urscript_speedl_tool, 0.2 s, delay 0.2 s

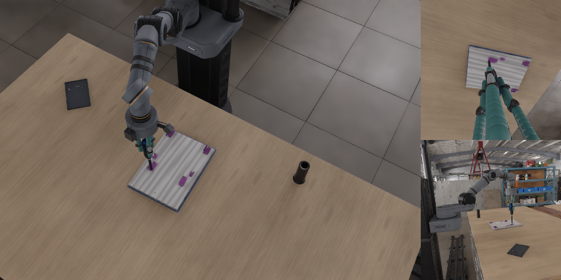R -196 1302 789, -1 100 -1, -45 0 89, 30. Base. Camera 1475, 1 84 54, 100 -2 0

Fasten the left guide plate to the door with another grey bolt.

speedl(in_tool([0.000, -0.002, 0.015, 0.00, 0.00, 0.00]), a=5)
rq_move(235)
set_base([0.000, 0.000, 0.00])
